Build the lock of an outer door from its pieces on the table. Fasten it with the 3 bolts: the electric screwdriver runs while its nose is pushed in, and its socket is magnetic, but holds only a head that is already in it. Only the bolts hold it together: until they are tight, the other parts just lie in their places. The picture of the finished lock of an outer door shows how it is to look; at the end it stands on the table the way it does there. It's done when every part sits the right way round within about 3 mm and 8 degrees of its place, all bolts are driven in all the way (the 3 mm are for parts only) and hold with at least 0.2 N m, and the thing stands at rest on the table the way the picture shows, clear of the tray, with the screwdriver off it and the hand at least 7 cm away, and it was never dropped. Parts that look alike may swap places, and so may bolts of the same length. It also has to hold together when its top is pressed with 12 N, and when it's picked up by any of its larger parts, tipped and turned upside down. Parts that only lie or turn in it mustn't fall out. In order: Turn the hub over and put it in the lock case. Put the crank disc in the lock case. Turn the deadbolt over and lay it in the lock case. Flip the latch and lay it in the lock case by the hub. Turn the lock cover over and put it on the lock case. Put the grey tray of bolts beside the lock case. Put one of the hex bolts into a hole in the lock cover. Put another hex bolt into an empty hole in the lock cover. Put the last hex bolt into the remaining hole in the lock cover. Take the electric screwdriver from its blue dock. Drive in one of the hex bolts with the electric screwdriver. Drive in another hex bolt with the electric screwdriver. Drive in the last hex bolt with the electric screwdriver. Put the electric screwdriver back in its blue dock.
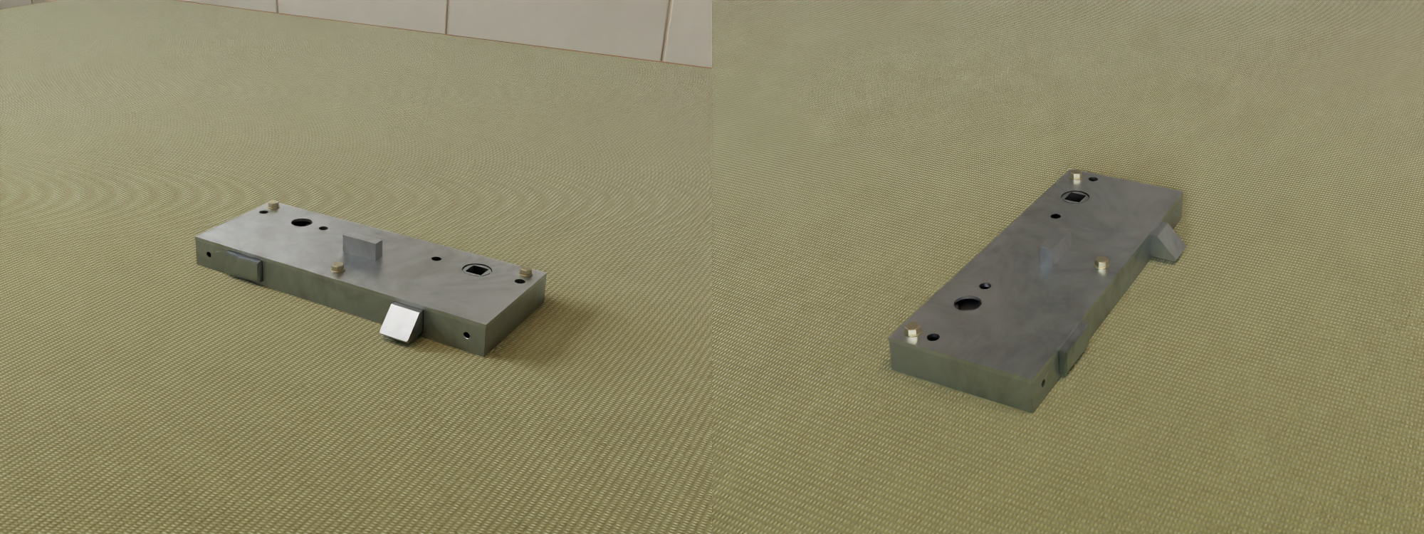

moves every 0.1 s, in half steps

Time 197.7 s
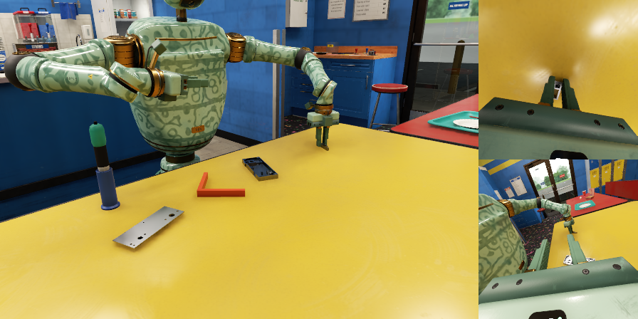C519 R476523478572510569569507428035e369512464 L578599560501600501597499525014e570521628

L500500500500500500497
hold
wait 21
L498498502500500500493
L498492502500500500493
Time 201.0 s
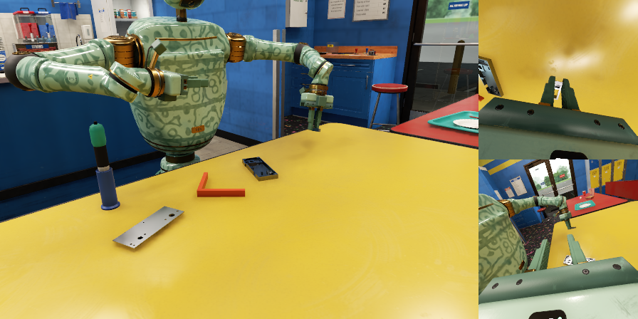C519 R476523478572510569569507428035e369512464 L567580552488597479596517522014e569516635

R506492506502498504500 L436436454462502524500
R516484512504498510500 L436438452460502524500
R528478520506496516491 L436438450460500524500
R536474530510494524500 L436440450460500524500
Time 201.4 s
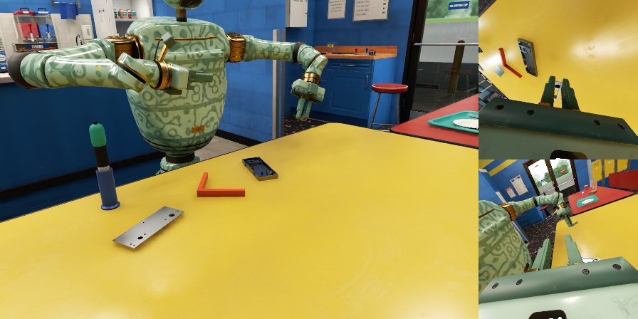C519 R481519481569514572570516430026e372511462 L552566540470582451591540512014e568515639

R542474534512494528500 L436442450458502524500
R546476534512496530500 L434440452458502524500
R546482534510496530500 L432438454456502526500
R544488534510496530500 L432440452456500526500
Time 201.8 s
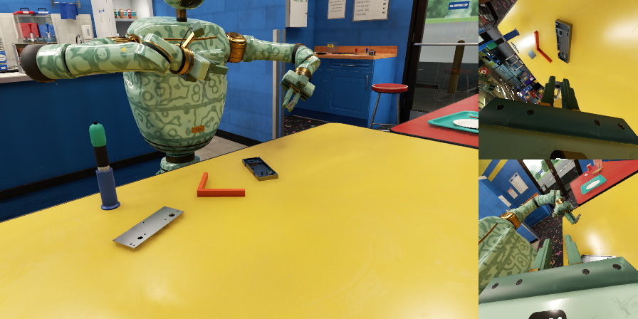C519 R490515488562522576567537435026e384507458 L538553530457557430582557496014e567517641

R542494532510496530500e558470488 L430442452456500526500e502518488
R544500532508496532500 L428442450456500524500
R544504532508498530500 L430444452454500524500
R540510532506498528500 L430446454454502526500
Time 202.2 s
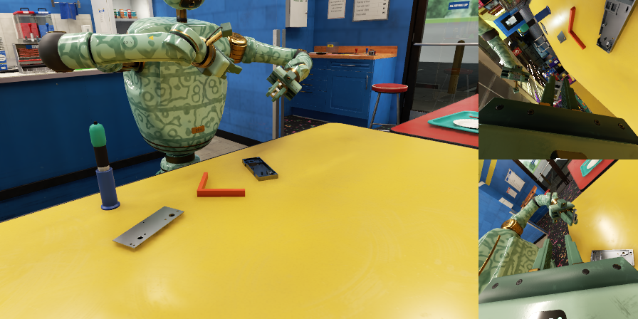C519 R500516495554530579558555440026e397502456 L523541520449524417571566476014e568522637

R532512528506498524500 L432448456456500526500
R522512520504500518500 L432448456454500526500
R512508512502500510500 L432450456454500526500
R504502506500500504500 L438456460456498526500
